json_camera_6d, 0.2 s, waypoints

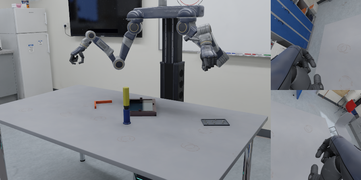R -424 -185 2040, 3 97 25, -95 10 -31, 8, tips 17 30 107, 18 63 108, 7 43 74, -10 40 66, -21 39 60. L 366 -98 1469, 3 97 24, 1 -25 97, 8, tips 17 -30 107, 18 -64 107, 6 -44 74, -10 -40 66, -22 -39 59. Base. Camera 602, -2 -97 -24
{"right": {"position": [-0.424, -0.185, 2.040], "rotation": [0.322, 0.224, -0.920, -0.946, 0.103, -0.307], "gripper": 0.008, "thumb": [0.017, 0.030, 0.107], "index": [0.018, 0.063, 0.108], "middle": [0.007, 0.043, 0.074], "ring": [-0.010, 0.040, 0.066], "little": [-0.021, 0.039, 0.060]}, "left": {"position": [0.366, -0.098, 1.469], "rotation": [-1.000, 0.021, 0.021, 0.015, -0.245, 0.969], "gripper": 0.008, "thumb": [0.017, -0.030, 0.107], "index": [0.018, -0.064, 0.107], "middle": [0.006, -0.044, 0.074], "ring": [-0.010, -0.040, 0.066], "little": [-0.022, -0.039, 0.059]}, "base": [0.000, 0.000, 0.000]}

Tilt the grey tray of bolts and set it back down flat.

{"right": {"position": [-0.425, -0.185, 2.040], "rotation": [0.323, 0.225, -0.919, -0.946, 0.103, -0.307], "gripper": 0.008, "thumb": [0.017, 0.030, 0.107], "index": [0.018, 0.063, 0.108], "middle": [0.007, 0.043, 0.074], "ring": [-0.010, 0.040, 0.066], "little": [-0.021, 0.039, 0.060]}, "left": {"position": [0.367, -0.091, 1.472], "rotation": [-1.000, 0.029, -0.009, -0.016, -0.246, 0.969], "gripper": 0.016, "thumb": [0.017, -0.024, 0.108], "index": [0.017, -0.069, 0.107], "middle": [0.006, -0.044, 0.074], "ring": [-0.010, -0.040, 0.065], "little": [-0.022, -0.039, 0.059]}, "base": [0.000, 0.000, 0.000]}
